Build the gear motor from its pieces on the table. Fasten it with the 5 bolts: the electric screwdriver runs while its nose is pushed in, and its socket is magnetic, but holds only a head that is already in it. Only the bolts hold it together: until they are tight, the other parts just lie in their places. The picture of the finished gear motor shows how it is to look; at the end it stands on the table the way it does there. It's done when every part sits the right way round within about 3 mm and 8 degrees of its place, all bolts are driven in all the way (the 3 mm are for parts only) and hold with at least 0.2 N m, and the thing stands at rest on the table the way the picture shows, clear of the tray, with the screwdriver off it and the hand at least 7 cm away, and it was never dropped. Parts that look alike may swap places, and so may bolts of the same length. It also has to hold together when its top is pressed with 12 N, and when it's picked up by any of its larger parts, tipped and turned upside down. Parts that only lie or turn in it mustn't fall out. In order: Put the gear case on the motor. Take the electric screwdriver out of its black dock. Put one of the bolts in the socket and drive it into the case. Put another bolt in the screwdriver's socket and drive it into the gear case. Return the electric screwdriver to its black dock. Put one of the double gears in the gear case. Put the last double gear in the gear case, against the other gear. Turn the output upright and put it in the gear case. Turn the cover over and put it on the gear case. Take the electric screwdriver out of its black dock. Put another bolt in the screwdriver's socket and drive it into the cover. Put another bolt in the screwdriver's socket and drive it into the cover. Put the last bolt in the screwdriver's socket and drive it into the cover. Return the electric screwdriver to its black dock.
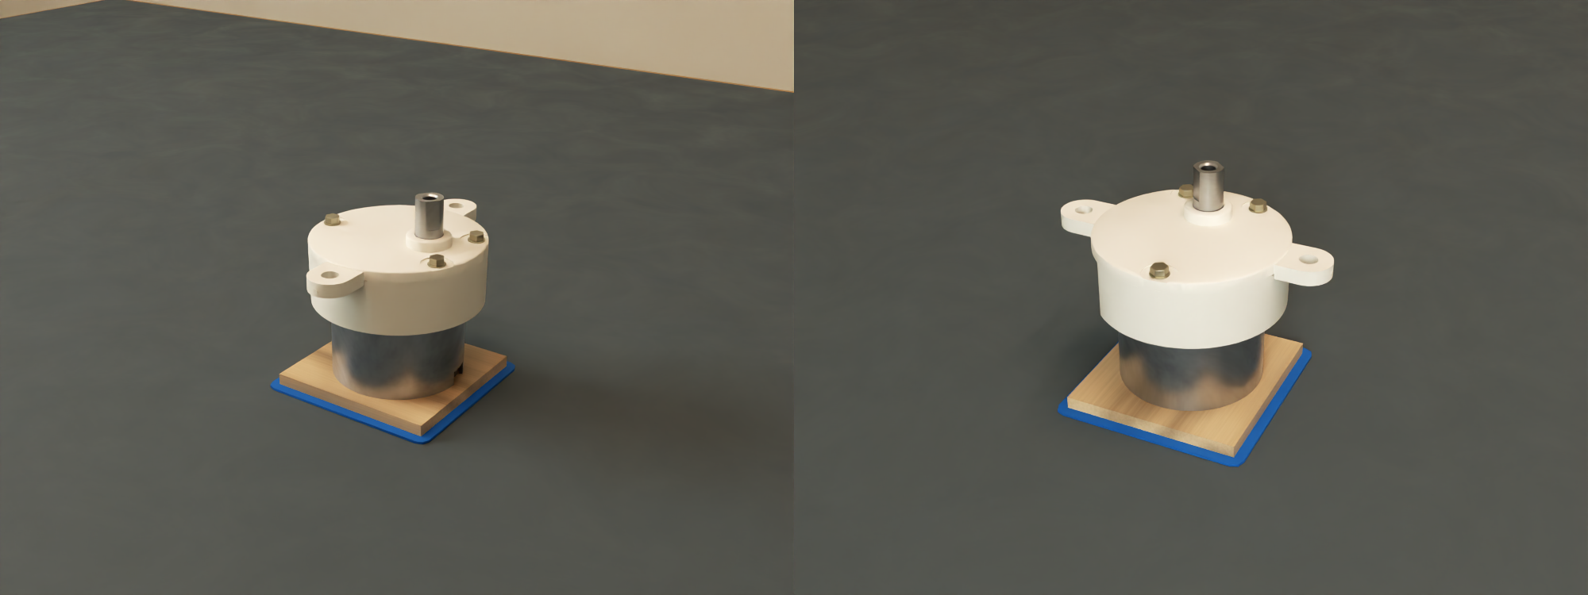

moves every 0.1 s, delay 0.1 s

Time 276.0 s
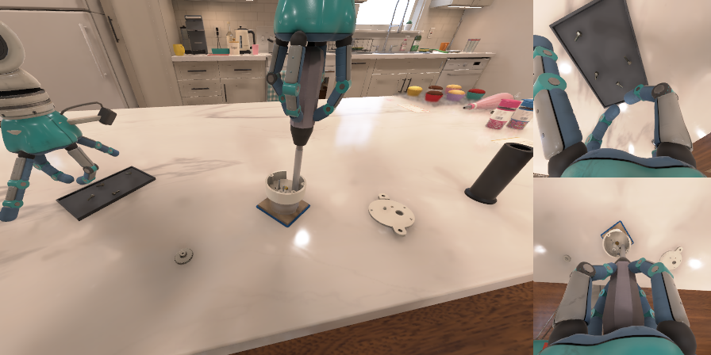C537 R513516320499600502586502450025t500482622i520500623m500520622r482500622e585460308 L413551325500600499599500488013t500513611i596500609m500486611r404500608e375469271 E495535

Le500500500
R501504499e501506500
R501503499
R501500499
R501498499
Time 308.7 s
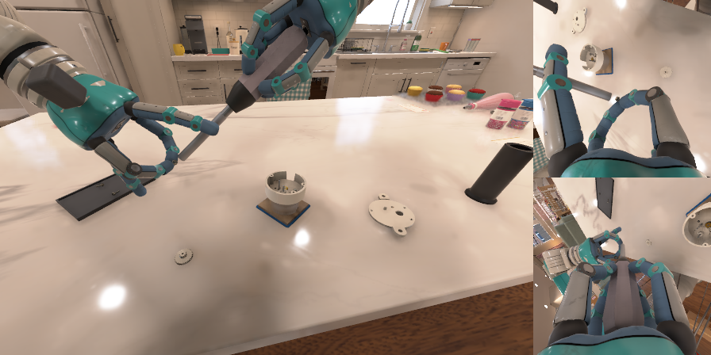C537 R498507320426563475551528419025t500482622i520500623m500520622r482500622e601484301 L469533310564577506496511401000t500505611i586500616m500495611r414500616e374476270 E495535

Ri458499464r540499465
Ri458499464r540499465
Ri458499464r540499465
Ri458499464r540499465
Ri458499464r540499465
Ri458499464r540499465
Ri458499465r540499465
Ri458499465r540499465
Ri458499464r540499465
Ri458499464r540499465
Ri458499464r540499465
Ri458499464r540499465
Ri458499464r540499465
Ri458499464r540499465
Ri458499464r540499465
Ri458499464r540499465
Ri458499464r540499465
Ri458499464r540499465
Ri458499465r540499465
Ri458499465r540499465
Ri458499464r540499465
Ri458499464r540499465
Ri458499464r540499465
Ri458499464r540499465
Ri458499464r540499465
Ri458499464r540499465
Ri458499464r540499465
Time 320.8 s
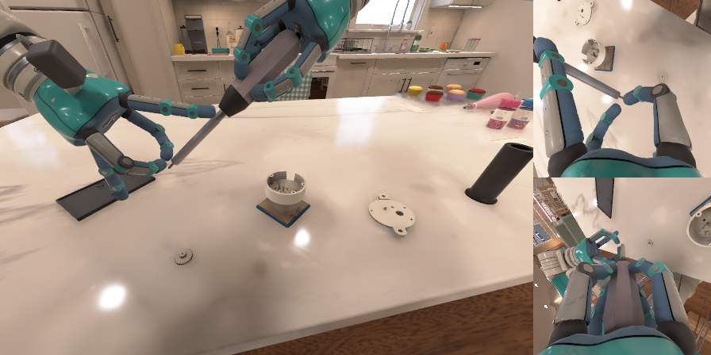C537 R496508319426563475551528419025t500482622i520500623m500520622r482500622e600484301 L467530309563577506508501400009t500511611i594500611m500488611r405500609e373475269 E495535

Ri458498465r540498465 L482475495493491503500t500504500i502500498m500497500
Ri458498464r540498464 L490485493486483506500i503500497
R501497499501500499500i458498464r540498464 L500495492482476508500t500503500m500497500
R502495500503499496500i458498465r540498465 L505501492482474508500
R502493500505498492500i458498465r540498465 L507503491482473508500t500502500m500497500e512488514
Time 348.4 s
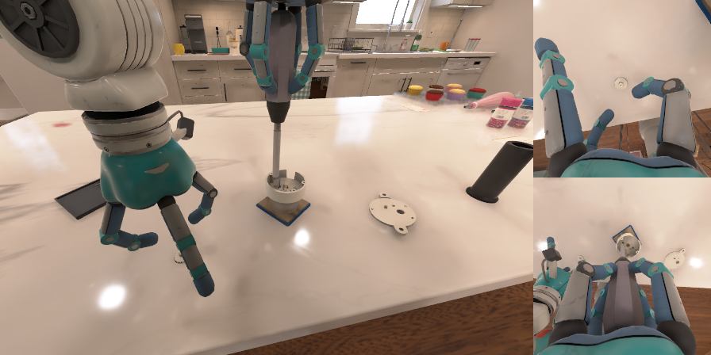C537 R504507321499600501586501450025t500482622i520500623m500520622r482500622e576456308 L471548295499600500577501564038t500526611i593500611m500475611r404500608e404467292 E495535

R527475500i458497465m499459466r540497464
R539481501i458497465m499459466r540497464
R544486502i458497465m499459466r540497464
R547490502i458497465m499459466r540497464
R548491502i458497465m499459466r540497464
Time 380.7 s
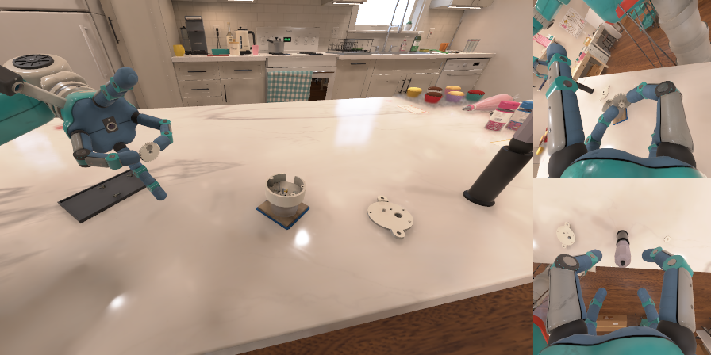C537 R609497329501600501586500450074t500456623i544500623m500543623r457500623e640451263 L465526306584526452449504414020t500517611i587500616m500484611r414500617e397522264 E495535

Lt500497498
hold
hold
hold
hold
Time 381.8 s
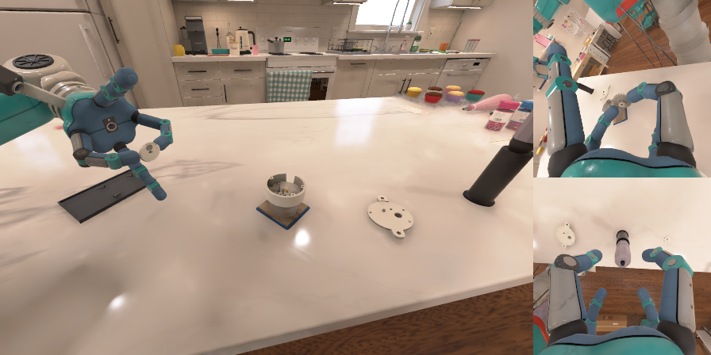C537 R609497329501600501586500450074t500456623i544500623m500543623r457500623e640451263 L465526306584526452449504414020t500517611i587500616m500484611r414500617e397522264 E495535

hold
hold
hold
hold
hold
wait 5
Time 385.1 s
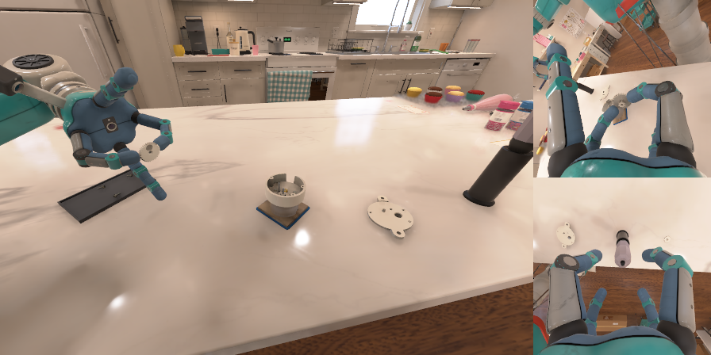C537 R609497329501600501586500450074t500456623i544500623m500543623r457500623e640451263 L465526306584526452449504414020t500517611i587500616m500484611r414500617e397522264 E495535

hold
Lm500506496
hold
hold
hold
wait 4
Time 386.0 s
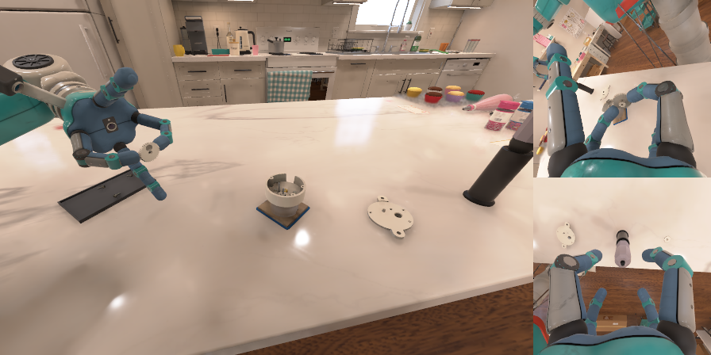C537 R609497329501600501586500450074t500456623i544500623m500543623r457500623e640451263 L465526306584526452449504414020t500517611i587500616m500484611r414500617e397522264 E495535

hold
hold
hold
hold
hold
Lm500506497
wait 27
L500498499499500501500
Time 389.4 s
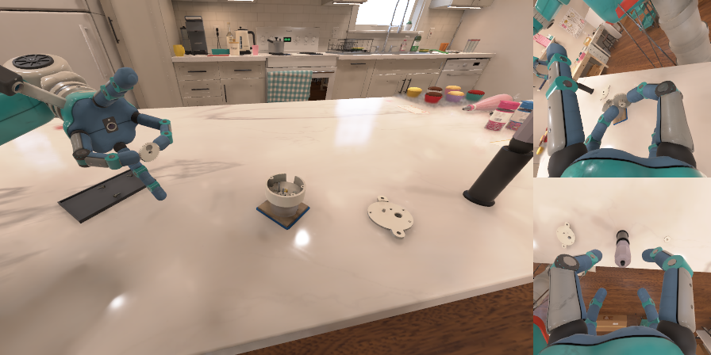C537 R609497329501600501586500450074t500456623i544500623m500543623r457500623e640451263 L465526306584526452449504414020t500517611i587500616m500484611r414500617e397522264 E495535

L500500499496498505500
L501501500493497510500
L501502500491495513500
L501502499490494514500
L501503499490494514500
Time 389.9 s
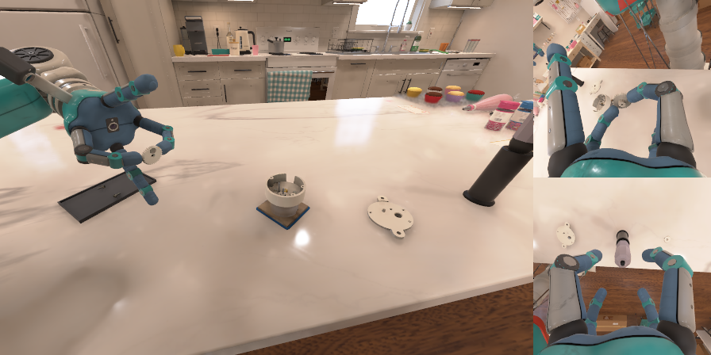C537 R609497329501600501586500450074t500456623i544500623m500543623r457500623e640451263 L465528307582534453455487412020t500517611i587500616m500484611r414500617e396520265 E495535

L501503500490494514500
L501503500490493515500
L501503499491493514500
L501503499491492514500
L501503500491492514500
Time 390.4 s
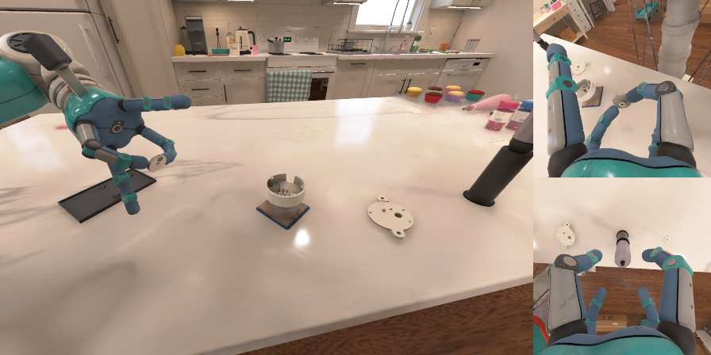C537 R609497329501600501586500450074t500456623i544500623m500543623r457500623e640451263 L466530307577546456473461412020t500517611i587500616m500484611r414500617e393517266 E495535

L502502499491492513500
L502503499491491513500
L501503499492490513500
L501502499492490514500m500506496
L502502500492490513500
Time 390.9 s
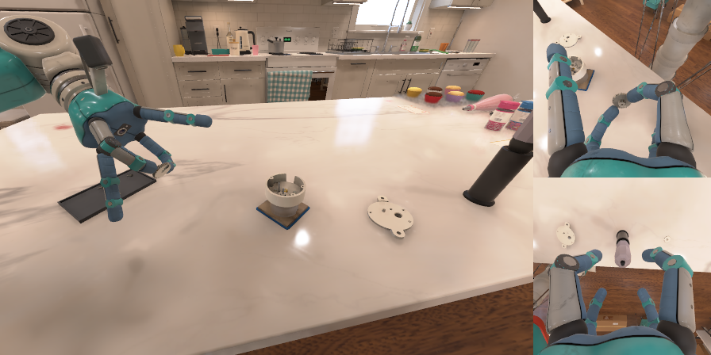C537 R609497329501600501586500450074t500456623i544500623m500543623r457500623e640451263 L466533307571558460500443418020t500517611i587500616m500484611r414500617e391514267 E495535

L502503500492490513500
L501503499492489513500
L501502499493489513500
L502503499494489512500
L502503500494488512500
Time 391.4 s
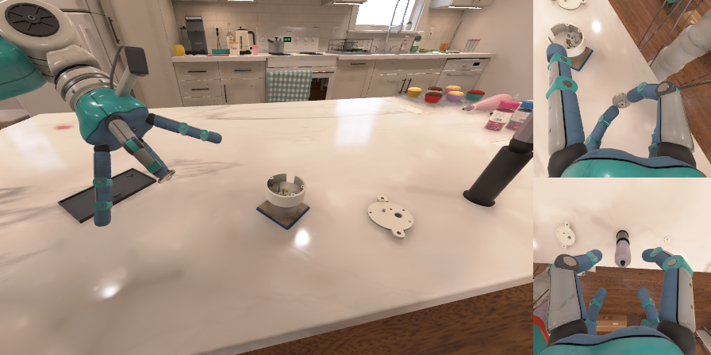C537 R609497329501600501586500450074t500456623i544500623m500543623r457500623e640451263 L467536307563569464531435430020t500518611i587500616m500484611r414500617e390510269 E495535

L502503499493488512500
L502502499494488512500
L501503499494487512500
L501502499495486512500
L501503500495486511500
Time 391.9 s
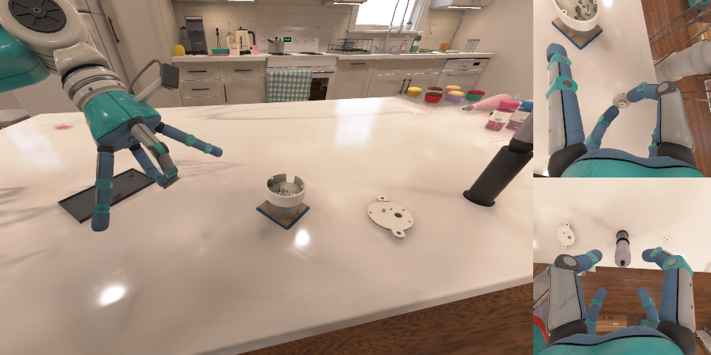C537 R609497329501600501586500450074t500456623i544500623m500543623r457500623e640451263 L468539307553579470563439451020t500518611i587500616m500484611r414500617e390507272 E495535

L502503500495487511500
L502503499495487511500
L502503499496486511500
L502503499496485511500
L502503500497485510500
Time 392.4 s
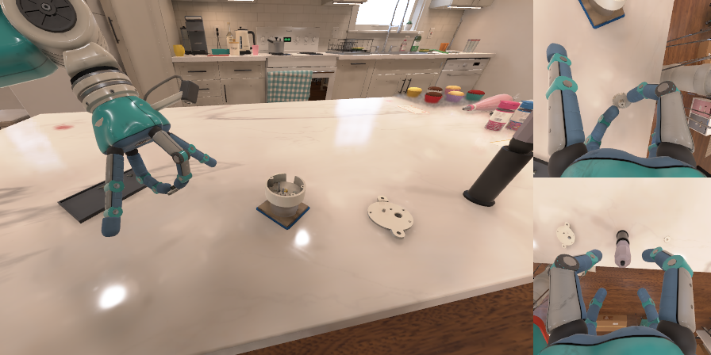C537 R609497329501600501586500450074t500456623i544500623m500543623r457500623e640451263 L468542307543587475584451476020t500518611i587500616m500484611r414500617e391505274 E495535

L501503500497485510500
L501503499497485510500
L501503499498485510500
L501503499498485510500
L502503499498484509500
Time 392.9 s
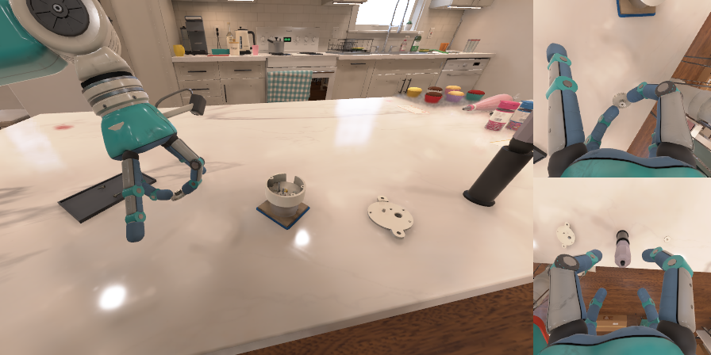C537 R609497329501600501586500450074t500456623i544500623m500543623r457500623e640451263 L469545308532593481595468503020t500518611i587500616m500484611r414500617e393503276 E495535

L502503499499484509500
L502503499499484509500
L502503499499484509500
L502504499500484509500
L502503499500483509500
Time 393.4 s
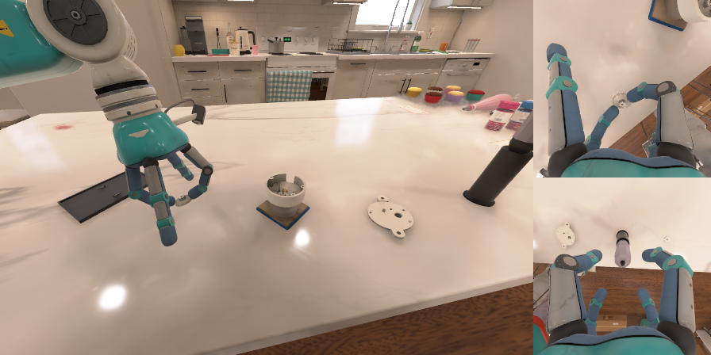C537 R609497329501600501586500450074t500456623i544500623m500543623r457500623e640451263 L469547308522597487594482530020t500518611i587500616m500484611r414500617e395503278 E495535

L502503498501483508500
L502503499501484508500m500505497
L502503499501484508500
L502503500502483507500
L502503500503483507500
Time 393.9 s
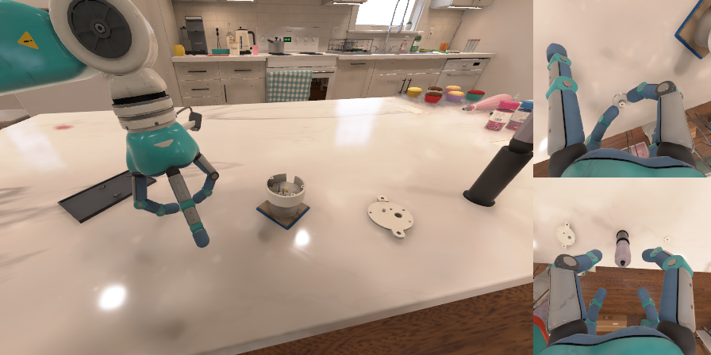C537 R609497329501600501586500450074t500456623i544500623m500543623r457500623e640451263 L470550308509599495580496560020t500518611i587500616m500484611r414500617e400504280 E495535

L502505499503483507500e510507501
L502508499502485506500
L501512499502488505500
L501516499502492503500
L500518498
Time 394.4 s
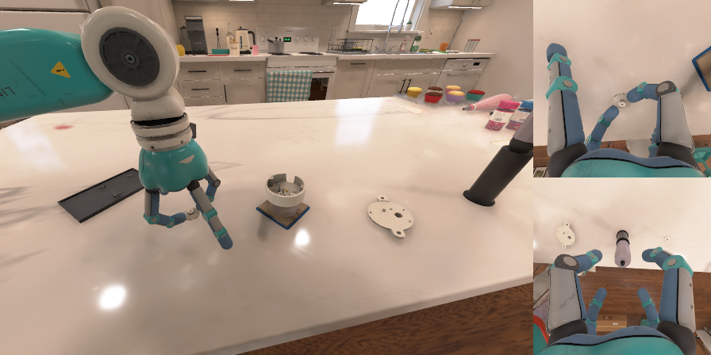C537 R609497329501600501586500450074t500456623i544500623m500543623r457500623e640451263 L471556308500600500563500578020t500518611i587500616m500484611r414500617e404508280 E495535

L500517499
L500513499500500500500
L500508499
L500504500
L500501500
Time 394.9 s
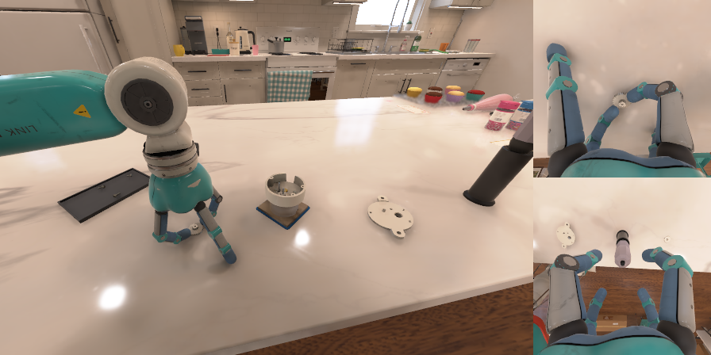C537 R609497329501600501586500450074t500456623i544500623m500543623r457500623e640451263 L471563308500600500562500578020t500518611i587500616m500484611r413500616e405510278 E495535

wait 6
Lt500498499m500502499
Lt500501500m500499500
Lt500502500m500498500
Lt500504500m500497500
Lt500505500m500495500
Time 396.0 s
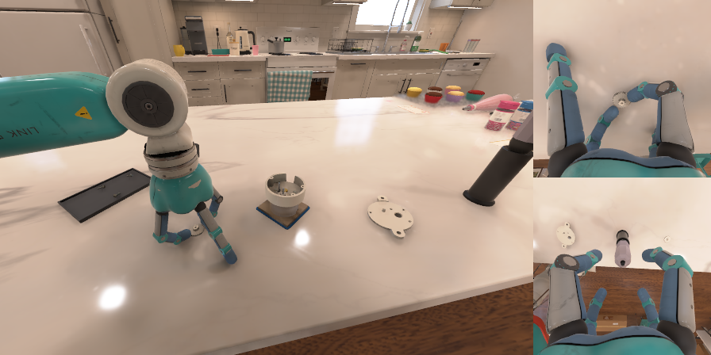C537 R609497329501600501586500450074t500456623i544500623m500543623r457500623e640451263 L471563308500600500562500578023t500520611i587500616m500483611r413500616e405511278 E495535

Lt500504500i501500499m500494500r496500497
Li507500494
Lr490500492
Li507500494r493500494
Li510500491r496500497
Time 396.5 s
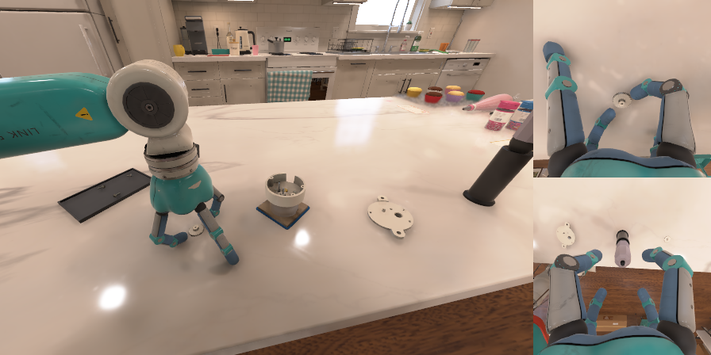C537 R609497329501600501586500450074t500456623i544500623m500543623r457500623e640451263 L471564308500600500562500578033t500524611i590500614m500477611r406500611e405511278 E495535

Li508500493r498500498
hold
Li503500497
Li501500499m500499500r499500499
hold
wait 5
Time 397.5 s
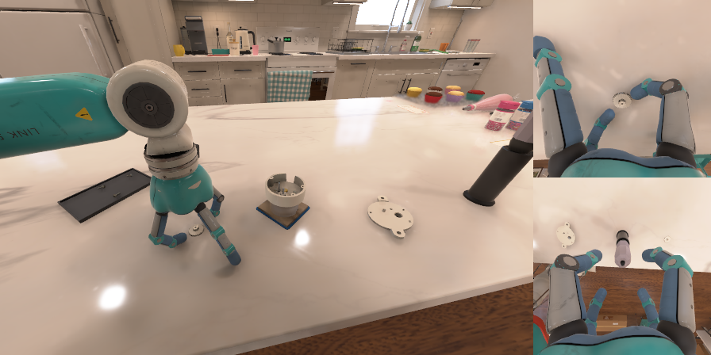C537 R609497329501600501586500450074t500456623i544500623m500543623r457500623e640451263 L471564308500600500562500578034t500524611i595500609m500476611r404500609e405511278 E495535

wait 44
L500499500
L500500500
L500501500
L500501500
hold
hold
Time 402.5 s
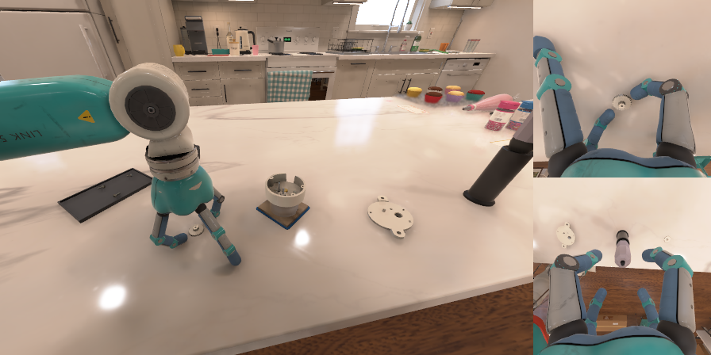C537 R609497329501600501586500450074t500456623i544500623m500543623r457500623e640451263 L471564308500600500562500578034t500523611i595500609m500476611r404500609e405511278 E495535

Lt500495500i501500499m500504500
hold
Lm500504500
Lt500497501m500504501
Lm500504501
Lt500497500m500504500
Lt500496500m500505500
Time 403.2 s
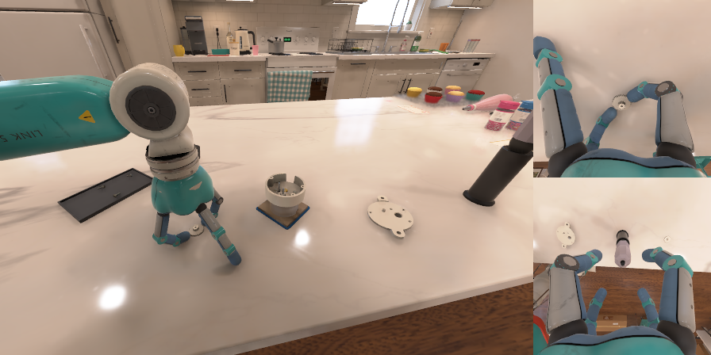C537 R609497329501600501586500450074t500456623i544500623m500543623r457500623e640451263 L471564308500600500562500578023t500518611i595500610m500481611r404500609e405511278 E495535

Lt500500499m500501500
Lt500499499i501500499m500504498r501500501
Lt500498498i498500502m500506497r505500504
Lt500497498i495500504m500505497
Li495500504r505500504
Li495500504r505500504
Li495500504r505500504
Lr505500504
Lr505500504
hold
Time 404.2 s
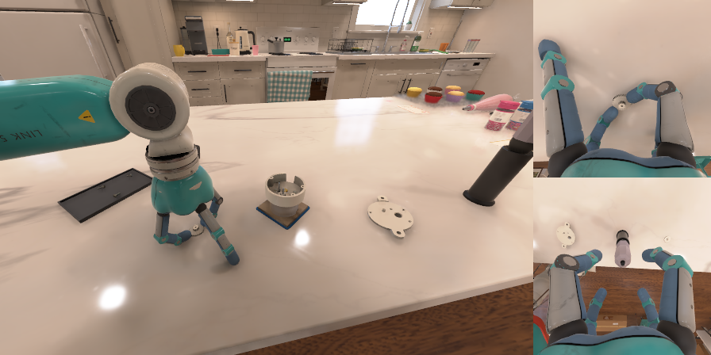C537 R609497329501600501586500450074t500456623i544500623m500543623r457500623e640451263 L471564308500600500562500578020t500517610i591500613m500483610r408500613e405511278 E495535

hold
Lm500505498
Li495500504r505500504
hold
hold
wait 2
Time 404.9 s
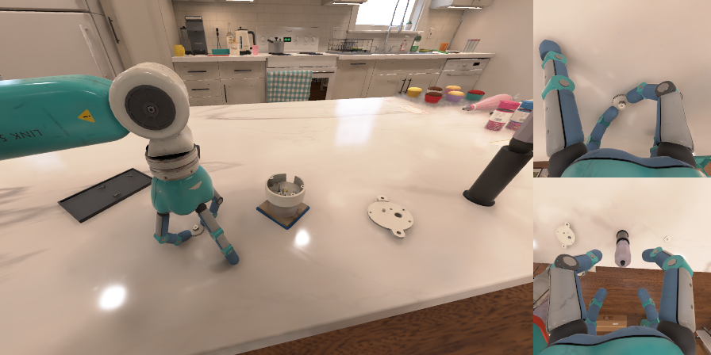C537 R609497329501600501586500450074t500456623i544500623m500543623r457500623e640451263 L471564308500600500562500578020t500517611i591500613m500483611r409500613e405511278 E495535

Lt500497499
hold
Lm500505497
hold
hold
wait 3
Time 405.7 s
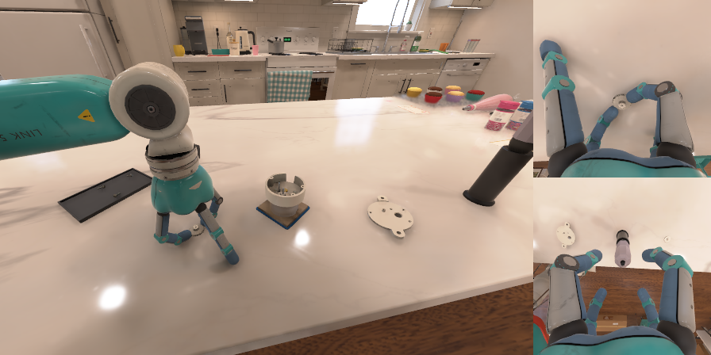C537 R609497329501600501586500450074t500456623i544500623m500544623r456500623e640451264 L471564308500600500562500578020t500517611i591500613m500483611r409500613e405511278 E495535

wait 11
Rt500498501i503500500m500502501r497500501
Rt500491502i512500500m500509502r486500501
Rt500483502i534500496m500519502r466500497
Rt500476500i543500490m500524500r458500489
Rt500483499i535500488m500520498r467500488
Rt500488498r480500489
Ri510500493r489500492
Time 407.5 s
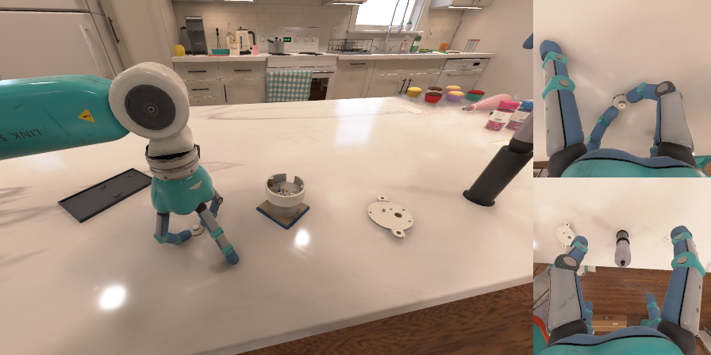C537 R609497329501600501586500450125t500431624i588500615m500570624r412500615e640451264 L471564308500600500562500578020t500517611i591500613m500483611r409500613e405511278 E495535

Ri506500495r493500495
hold
hold
Ri503500497
Ri503500497
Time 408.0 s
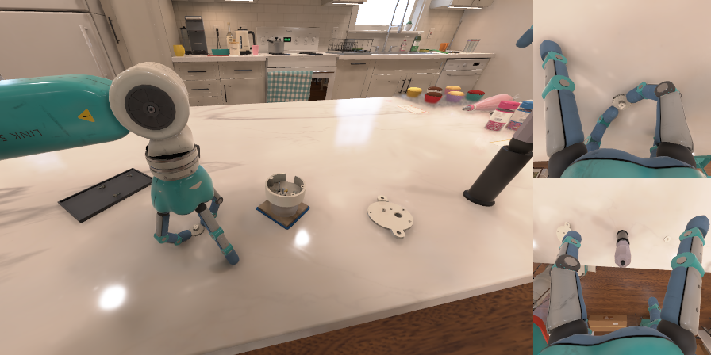C537 R609497329501600501586500450126t500427623i593500611m500572623r404500608e640451264 L471564308500600500562500578020t500517611i591500613m500483611r409500613e405511278 E495535

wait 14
R503498500 L499498500
R509499501 L499491500
R518500503t500502500i502500498m500499500 L503482501t500496498
R528502505 L510472503
R536505506t500505500i503500497m500495500 L520468505
R541510508 L530471509
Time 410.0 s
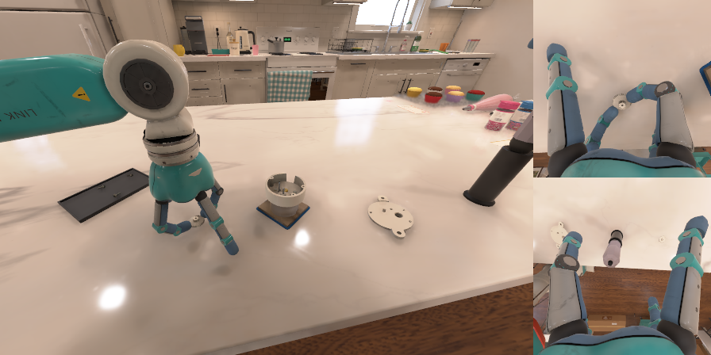C537 R616498330501600501586500450126t500428623i593500612m500571623r404500608e641451262 L472558309500600500562500578020t500517611i587500616m500483611r413500616e406508280 E495535

R542516508t500507502i503500497m500489503r501500501 L537474512500500501500
R537523507t500521503i501500499m500469503r504500503 L538475513
R532528505500500500500t500526502i498500501m500462501r505500504 L538474513e537475518
R528530504t500534497i497500503m500450490r505500504 L538474513
R525531504t500523494i495500504m500468489r505500504 L536479512501500500500
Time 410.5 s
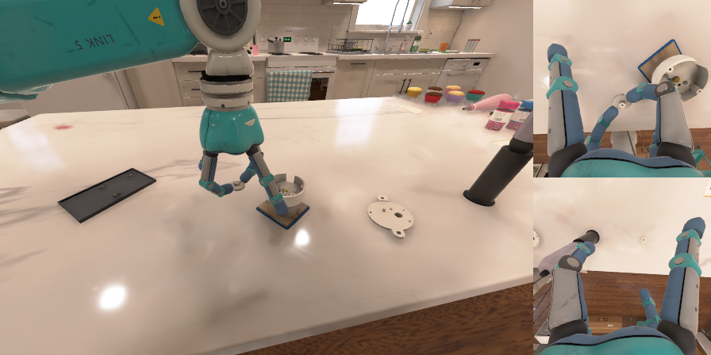C537 R638510335500600500586500450069t500454626i589500614m500537626r408500612e641456262 L493543316499600500562501578020t500517611i587500616m500483611r413500616e428496291 E495535

R522533504500500500500t500526488m500471481r505500504 L532489510
R520534503t500486498i502500498m500520496r496500497 L524500508
R518535503t500491496i509500493m500520496r493500494 L512511505
R515535503t500498493m500516499 L503515502
R511535503i508500493 L500512500
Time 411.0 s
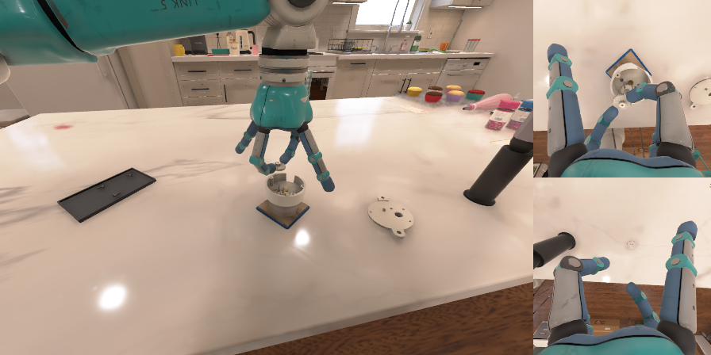C537 R649529337500600500586500450046t500466618i590500614m500525613r406500611e640465266 L505542321499600501562500578020t500517611i587500616m500483611r413500616e440493292 E495535

R507533502t500504498m500496497 L500506500
R504532500t500501502i501500499m500487493r502500502 L500503499
R503528499t500510499i499500501m500478486r504500503 L500503499
R502521499t500519490i497500503m500475480r505500504 L500502499
R501515499t500496499i503500497m500511506r498500498 L500501500
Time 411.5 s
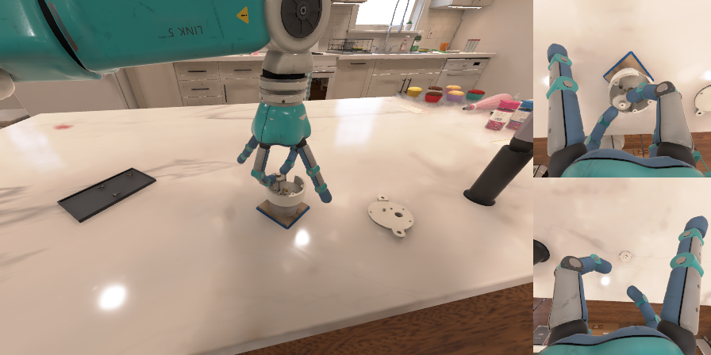C537 R652547338500600500586500450019t500478613i592500612m500510602r407500611e638474270 L505546321499600501562500578020t500517611i587500616m500483611r413500616e440495291 E495535

R500506499t500492500 L500500500m500505498
Ri505500496
hold
L500498499
hold
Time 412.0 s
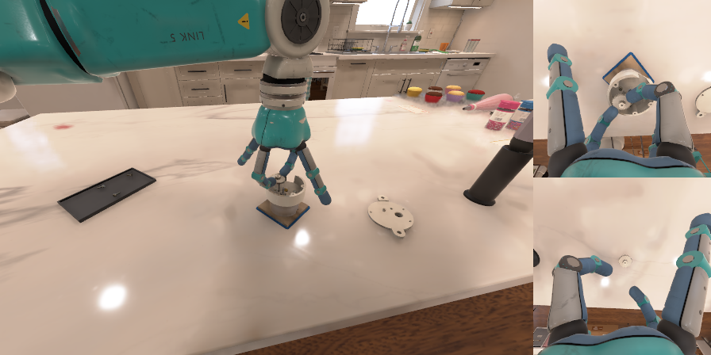C537 R652550338500600500586500450036t500475611i596500609m500524611r404500609e638475270 L505547321499600501562500578020t500516611i587500616m500483611r413500616e440495291 E495535

Lm500506497
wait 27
Lm500506496
hold
hold
hold
hold
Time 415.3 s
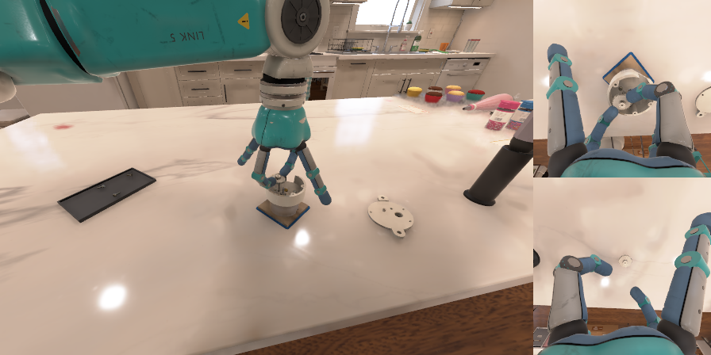C537 R652550338500600500586500450038t500474611i596500609m500525611r404500609e638475270 L505547321499600501562500578020t500517611i587500616m500483611r413500616e440495291 E495535

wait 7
L501500499
L502502499500499498500
L502504500
L500503500
L500503500
